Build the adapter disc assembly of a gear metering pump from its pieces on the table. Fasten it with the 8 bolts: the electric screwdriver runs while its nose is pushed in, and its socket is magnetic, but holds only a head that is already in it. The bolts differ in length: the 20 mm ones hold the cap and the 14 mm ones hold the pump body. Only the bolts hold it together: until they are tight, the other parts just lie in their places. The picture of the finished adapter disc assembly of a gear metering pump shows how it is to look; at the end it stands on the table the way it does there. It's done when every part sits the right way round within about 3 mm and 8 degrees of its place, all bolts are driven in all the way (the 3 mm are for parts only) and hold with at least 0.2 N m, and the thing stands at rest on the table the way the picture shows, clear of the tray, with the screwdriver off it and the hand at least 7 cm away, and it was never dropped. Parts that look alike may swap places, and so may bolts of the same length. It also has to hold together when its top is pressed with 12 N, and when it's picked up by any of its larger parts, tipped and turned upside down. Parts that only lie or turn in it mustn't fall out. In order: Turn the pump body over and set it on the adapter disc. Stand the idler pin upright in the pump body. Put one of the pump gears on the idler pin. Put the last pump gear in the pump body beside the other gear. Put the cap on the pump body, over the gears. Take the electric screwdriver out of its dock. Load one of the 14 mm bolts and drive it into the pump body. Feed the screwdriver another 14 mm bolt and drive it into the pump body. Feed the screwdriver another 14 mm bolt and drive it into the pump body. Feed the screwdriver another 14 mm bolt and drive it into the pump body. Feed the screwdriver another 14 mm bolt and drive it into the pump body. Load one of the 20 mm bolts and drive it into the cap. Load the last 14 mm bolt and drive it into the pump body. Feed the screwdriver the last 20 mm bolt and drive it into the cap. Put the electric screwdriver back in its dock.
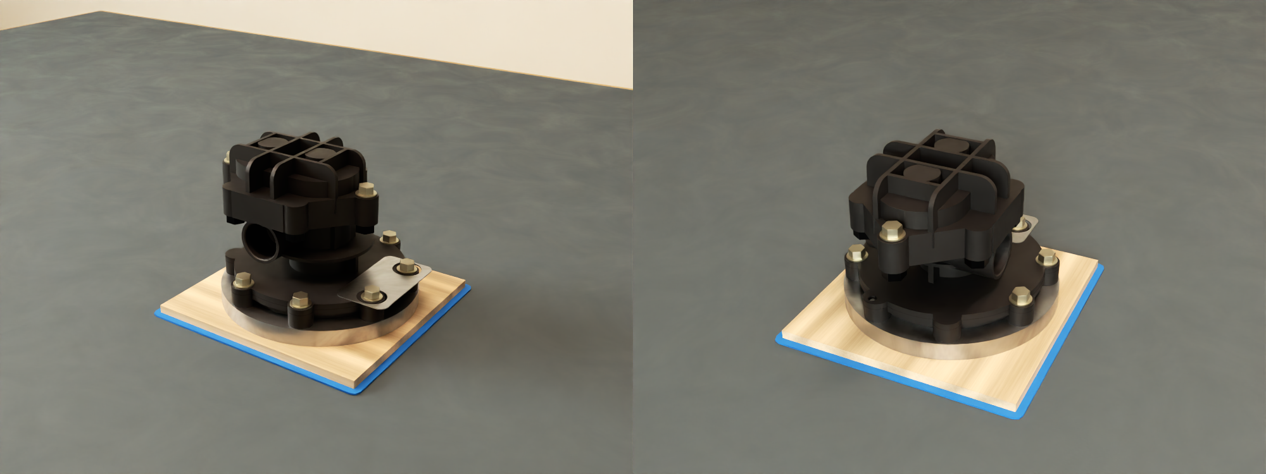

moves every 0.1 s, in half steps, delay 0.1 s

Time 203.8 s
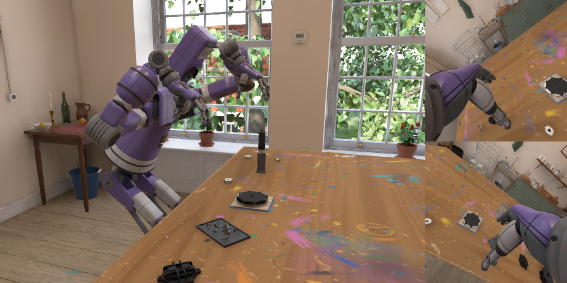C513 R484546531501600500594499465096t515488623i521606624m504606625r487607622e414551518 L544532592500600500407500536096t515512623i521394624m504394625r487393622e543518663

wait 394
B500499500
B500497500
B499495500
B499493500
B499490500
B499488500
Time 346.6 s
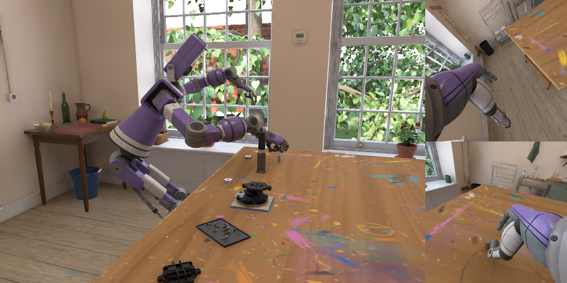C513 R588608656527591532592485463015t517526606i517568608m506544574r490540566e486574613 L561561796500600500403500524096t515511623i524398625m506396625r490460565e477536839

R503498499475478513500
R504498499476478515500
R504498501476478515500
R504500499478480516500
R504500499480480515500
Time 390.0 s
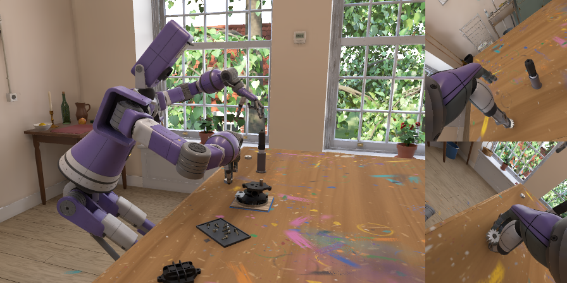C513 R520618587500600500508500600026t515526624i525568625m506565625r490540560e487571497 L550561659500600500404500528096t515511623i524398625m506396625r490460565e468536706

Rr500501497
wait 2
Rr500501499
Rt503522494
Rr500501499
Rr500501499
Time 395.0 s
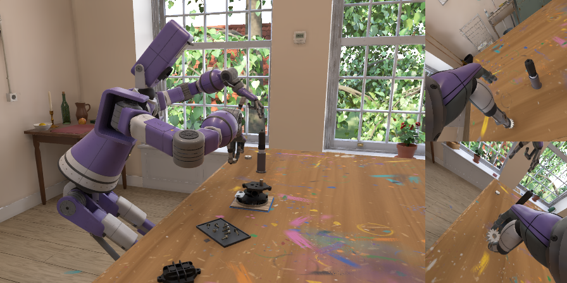C513 R524593577493600506542497591026t515526624i525567625m506565625r490543556e483558488 L550561659500600500404500528096t515511623i524398625m506396625r490460565e467536706

R519488466501534509500
R518496466501534509500
R518498466501534509500
R518500466501534509500
R518500466499536508500
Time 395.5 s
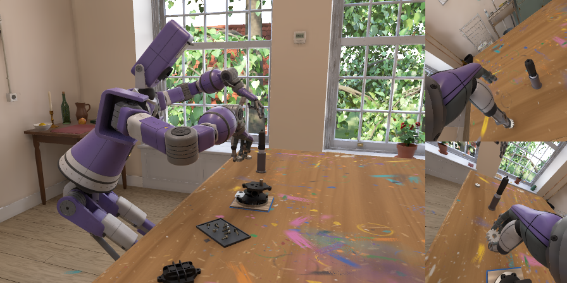C513 R528589568487599512569500572026t515526624i525567625m506565625r490543556e479556483 L550561659500600500404500528096t515511623i524398625m506396625r490460565e467536706

R515500467499534510500
R517500468501534511500
R517502468501534511500
R517500468498534512500e496488494
R514498469498534512500
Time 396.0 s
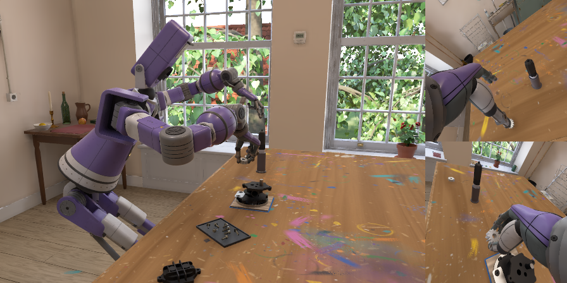C513 R533589559482597517589508546026t515526624i525567625m506565625r490543556e476555480 L550561659500600500404500528096t515511623i524398625m506396625r490460565e467536706

R514498469498534512500
R514500465496534513500
R515502467496532513500
R516502470498532512500i497485496
R516500470498532514500
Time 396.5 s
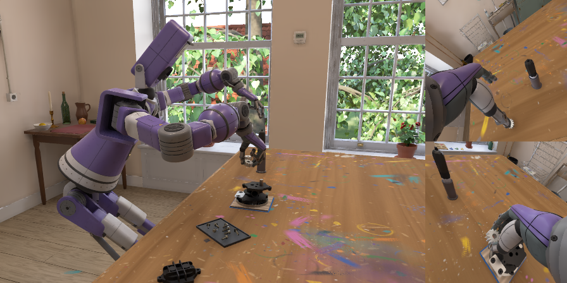C513 R537589550477595522597520515026t515526624i525567625m506565625r490543556e476552480 L550561659500600500404500528096t515511623i524398625m506396625r490460565e467536706

R515500467496532513500
R515502467496532513500
R518502466495532515500
R518500466495532515500
R517500468493532515500e514486509
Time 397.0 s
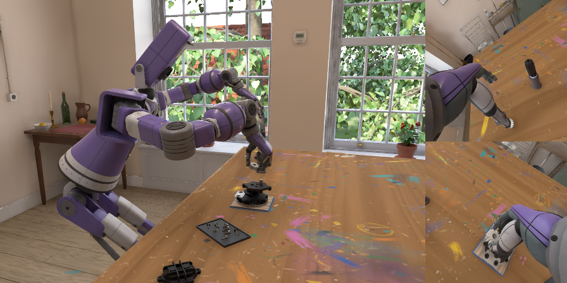C513 R541589542471592527593533485025t515526624i525567626m506565625r490543556e477551481 L550561659500600500404500528096t515511623i524398625m506396625r490460565e467536706

R515500467492532516500
R515500467492532516500
R516500470493530515500
R517502468492530516500t502521493
R514502469494530517500
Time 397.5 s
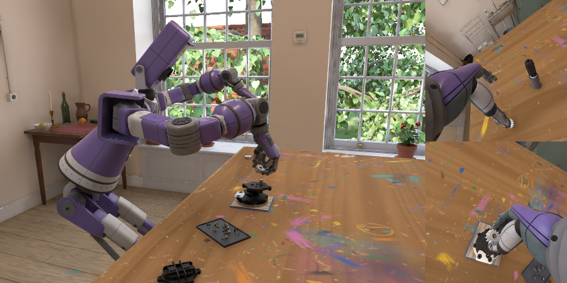C513 R545589533467589531578545457025t515526624i525567626m506565625r490543556e481548484 L550561659500600500404500528096t515511623i524398625m506396625r490460565e468536706

R510508476496524513500
R506518487496514507500t502521494
R501522496
R500512500
hold
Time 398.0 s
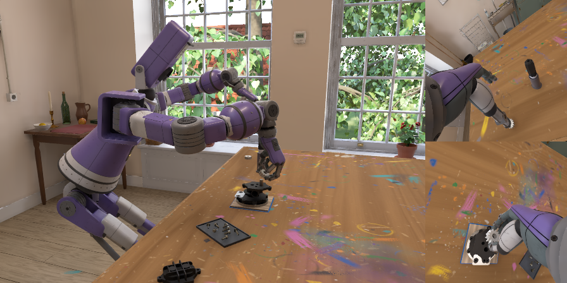C513 R547592528464587534564550442025t515526624i525567626m506565625r490543556e484549487 L550561659500600500404500528096t515511623i524398625m506396625r490460565e468536706

hold
hold
hold
Ri497485495
hold
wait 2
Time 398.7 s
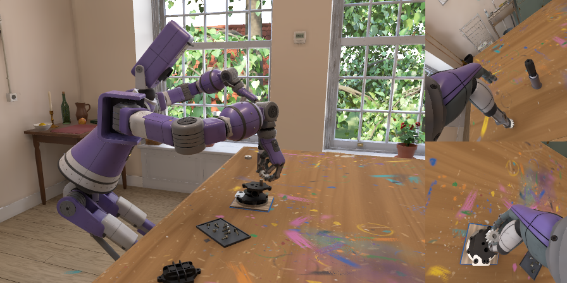C513 R547593528464587534565550442025t515525624i525567625m506565625r490543556e484549487 L550561659500600500404500528096t515511623i524398625m506396625r490460565e468536706

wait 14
Rt501522494
hold
hold
R500504500502500501500t503522494m501493498
R499510497504500499500
R499512497505498497500
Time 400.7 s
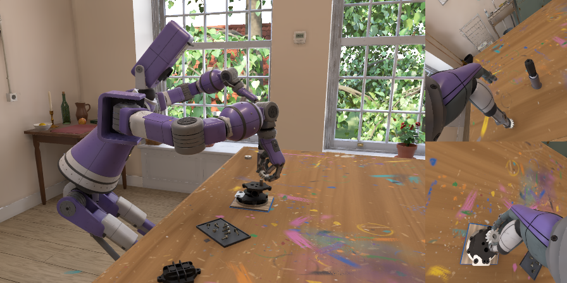C513 R547593528464587535565550442025t514525624i525566625m506565625r490543556e484549487 L550561659500600500404500528096t515511623i524398625m506396625r490460565e468536706

R498512499504498499500i496485495
R498508499
R500506500
R499504502i497486495
R499504504
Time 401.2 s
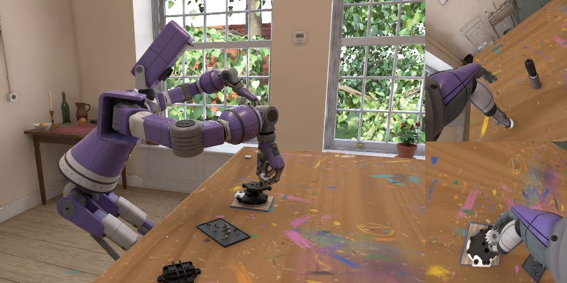C513 R547596528464586537565551445026t515525624i524567625m506565625r490543556e483551486 L550561659500600500404500528096t515511623i524398625m506396625r490460565e468536706

R497502503
Ri497485495
R497500501
R497500501
R497500501497500497500
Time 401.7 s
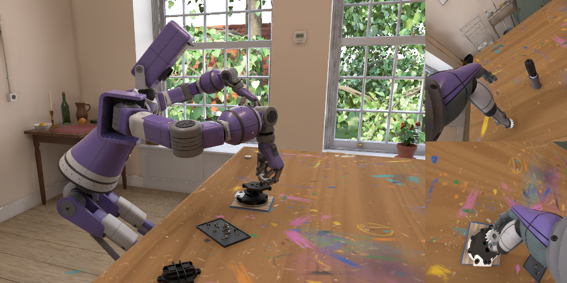C513 R546596528464586537565551444026t515525624i524567625m506565625r490543556e483551486 L550561659500600500404500528096t515511623i524398625m506396625r490460565e468536706

R497498503494500492500
R494498504490500486500
R492498504485500482500
R492498506482500479500e490490491
R494498506480500479500
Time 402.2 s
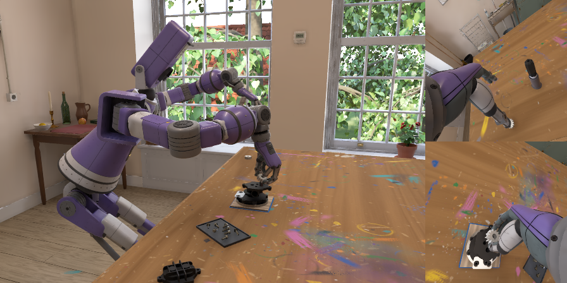C513 R545596529472591530570541441026t515525624i524567625m506565625r490543556e481551484 L550561659500600500404500528096t515511623i524398625m506396625r490460565e468536706

R494500506480500479500
R494502506480500479500
R494502506482498479500
R494504506483498480500
R496506505486500485500t502521493i499489497m499490496
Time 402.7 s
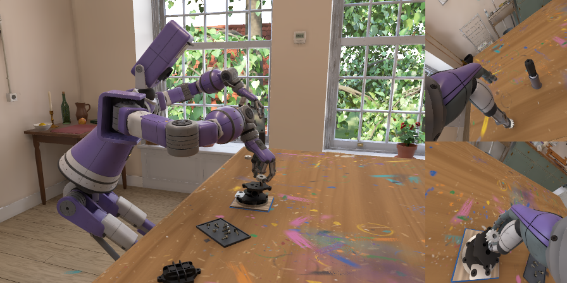C513 R545596530492599512576514436021t515528624i524565624m507564625r490543556e480550483 L550561659500600500404500528096t515511623i524398625m506396625r490460565e468536706

R497508501489500490500
R500512500
R500514500i498488497
R500500500
hold
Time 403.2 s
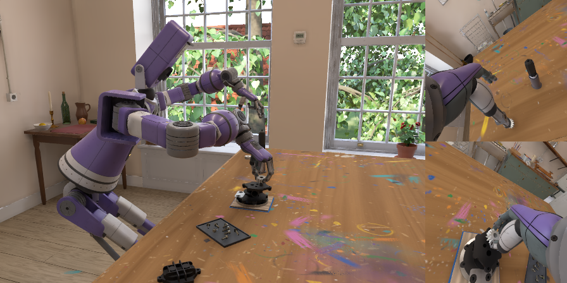C513 R544597530501600504576502436016t516532623i524564625m506563624r490543556e480551483 L550561659500600500404500528096t515511623i524398625m506396625r490460565e468536706

R500500500500500500500t501518494m500490496
R500500500i499488496
Rt501519494m500490496
hold
hold
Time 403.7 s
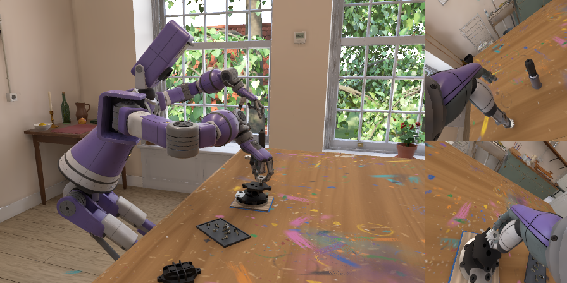C513 R544597530500600504576502436016t516532623i524563625m507562624r490543556e480551483 L550561659500600500404500528096t515511623i524398625m506396625r490460565e468536706

R499494502
R499486502m499489496
R500480500
R500480500
R500488500m499490496
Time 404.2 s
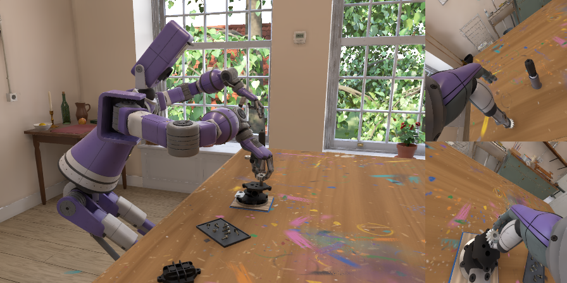C513 R544595530501600504577502436015t516532623i524563625m507562625r490543556e480550483 L550561659500600500404500528096t515511623i524398625m506396625r490460565e468536706

R500496500
hold
hold
hold
hold
hold
hold
Rt502519493i498488496
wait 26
Ri497487496
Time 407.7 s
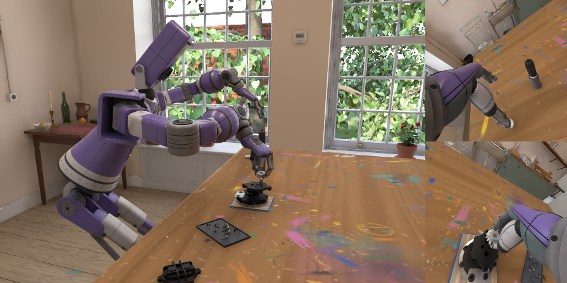C513 R544593530500600504576502436015t515532623i524562625m506562625r490543556e480550483 L550561659500600500404500528096t515511623i524398625m506396625r490460565e468536706

hold
R500498500
R503492499503500505500
R506486496507500511500t502519494
R508488494510500520500
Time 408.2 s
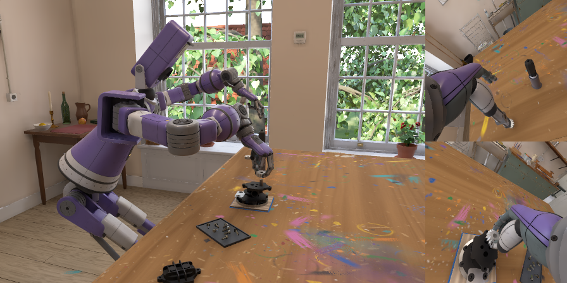C513 R545592530498600505576505436015t516532623i523563625m506562625r490543556e481549483 L550561659500600500404500528096t515511623i524398625m506396625r490460565e468536706

R510494495514498528500
R510496495515498530500
R511496493516498528500
R511496493516498528500
R510500495515500526500t501520493
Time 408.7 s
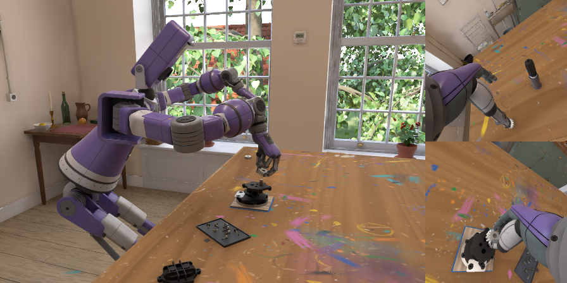C513 R546590529473594518572533439015t516531624i523562625m506561625r490543556e484548486 L550561659500600500404500528096t515511623i524398625m506396625r490460565e468536706

R508512496509500518500
R504522499
R500516500
R500506500500500500500e499494497
hold
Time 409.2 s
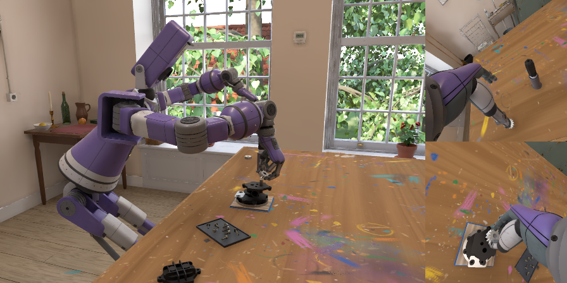C513 R547593528463590523569544442015t516531624i523562625m506561625r490543556e486549489 L550561659500600500404500528096t515511623i524398625m506396625r490460565e468536706

hold
Rt500519493
hold
hold
hold
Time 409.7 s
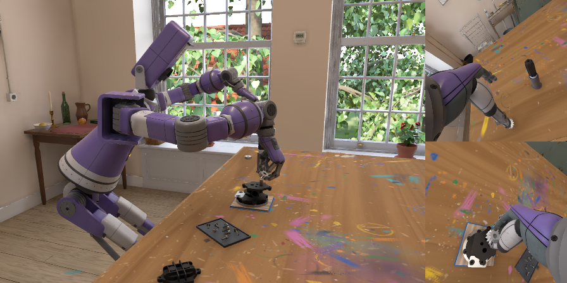C513 R547593528463590523569544442015t515531624i523562625m506561625r490543556e486548489 L550561659500600500404500528096t515511623i524398625m506396625r490460565e468536706

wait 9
Rm501491496
hold
Ri498487495
hold
hold
Rm500492497
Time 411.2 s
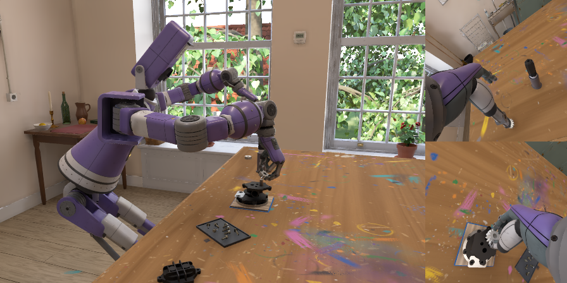C513 R547593528463590523569544442015t515531624i524562625m506561625r490543556e486548489 L550561659500600500404500528096t515511623i524398625m506396625r490460565e468536706

hold
hold
Rt500519494
R500504500502500501500
R500508500503498499500m500491496
R499512497503498497500
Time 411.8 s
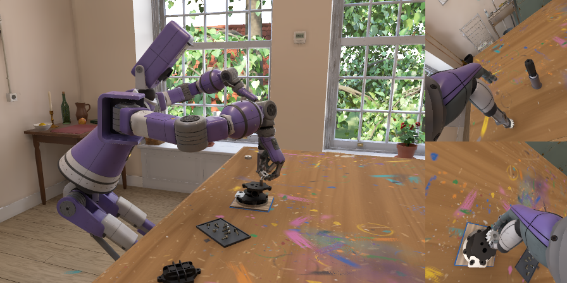C513 R547593528463590524569544442015t515531624i524562625m506562625r490543556e486548489 L550561659500600500404500528096t515511623i524398625m506396625r490460565e468536706

R498510499
R497508501t501519493
hold
R499504502
Ri497486495
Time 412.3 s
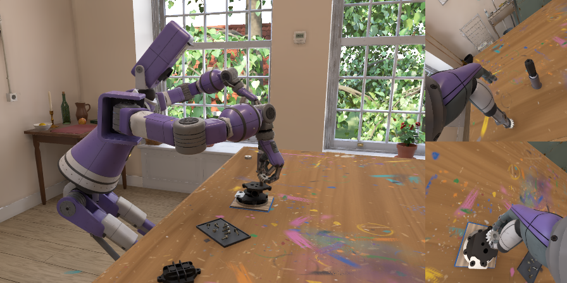C513 R547596528464590525570544443015t515531624i524562625m506562625r490543556e485549488 L550561659500600500404500528096t515511623i524398625m506396625r490460565e468536706

R497502503
R494500504t501519494
hold
R497500501498500499500
R497502501497498497500
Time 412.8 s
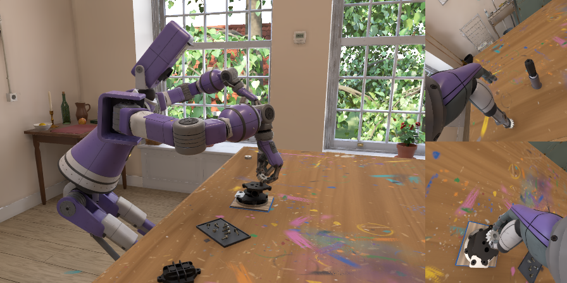C513 R546596529464590525570544443015t515531624i523562625m506562625r490543556e485550488 L550561659500600500404500528096t515511623i524398625m506396625r490460565e468536706

R496500505491498489500
R494498506487500483500
R492498506483500480500
R492498506482500477500t503522492i499488496m499489495
R494500506482500477500
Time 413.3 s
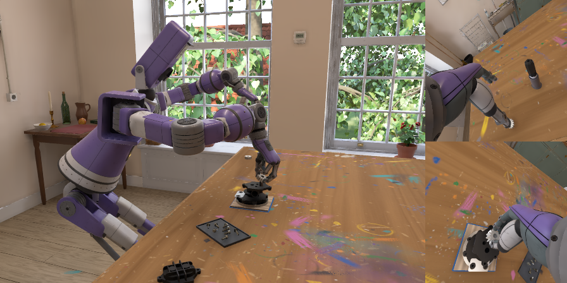C513 R545596530474595515574530440014t514532624i523561625m507561625r490543556e483549486 L550561659500600500404500528096t515511623i524398625m506396625r490460565e468536706

R494502506480500477500m499489496
R494502506480500479500
R494504504482500479500
R494506504485500482500m499489495
R495508503489500488500
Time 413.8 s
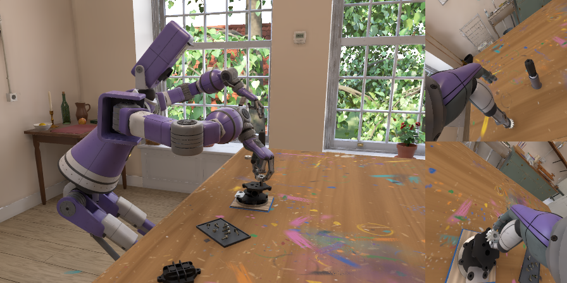C513 R545596530495600498578502437014t515532624i524561625m507561625r490543556e483550486 L550561659500600500404500528096t515511623i524398625m506396625r490460565e468536706

R497508501494500494500
R500510500497500497500
R500510500t502521492
R500512500
R500514500
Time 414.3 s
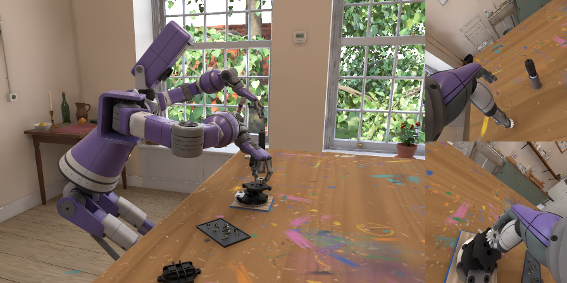C513 R544598530502600492577493437014t515532624i524561625m507561625r490543556e483552486 L550561659500600500404500528096t515511623i524398625m506396625r490460565e468536706

R500514500
R500510500
hold
R500502500
hold
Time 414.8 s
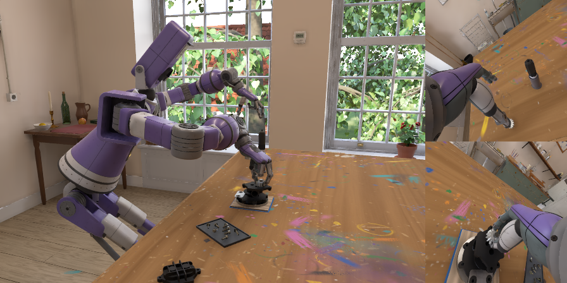C513 R544601530502600492577493437014t515532624i524561625m507561625r490543556e483553486 L550561659500600500404500528096t515511623i524398625m506396625r490460565e468536706

hold
Rt502521493i498489496
hold
Rt501516495i498492497m499492496
Rt500505498i500497499m500497499
Rt500499500i501500500m500501500
Ri501501500m500501500
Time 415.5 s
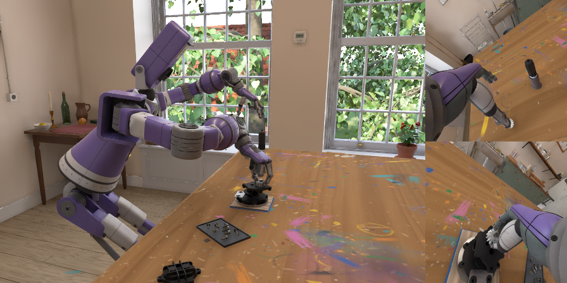C513 R544601530502600492577493437015t515531624i524562625m507562625r490543556e483553486 L550561659500600500404500528096t515511623i524398625m506396625r490460565e468536706

Rt500498500i500502500m500502500
Rt500497500i500503500m500502500
Rt500493500i500506500m500506500r500499502
Rt501487501i500513500m500513500r500499505
Rt501481500i500518499m499519499r500499505
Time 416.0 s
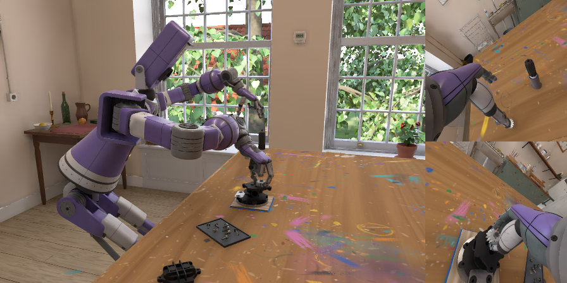C513 R544601530502600492577493437025t515527624i524567625m507567625r490542557e483553486 L550561659500600500404500528096t515511623i524398625m506396625r490460565e468536706

Rt501482500i499512500m499512500r500499506
Ri499504500m500504500r500499505
Rt500492500r500499504
R500500500t500496500i500498500m500498500r500499503
R500486500t500498500e500486500
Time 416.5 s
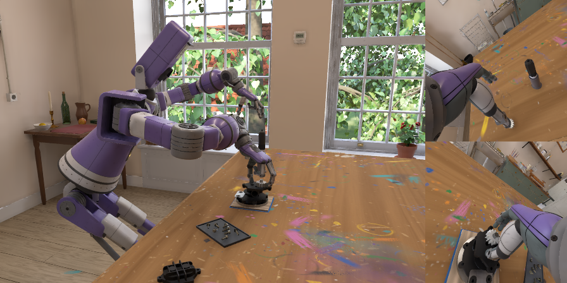C513 R544601530502600492577494437057t515509624i523580625m507581625r490540565e483553486 L550561659500600500404500528096t515511623i524398625m506396625r490460565e468536706

R498470499t500500501r500500501
R492456491t500505500
R486452485t500506500
R483458480t500506500
R485472482
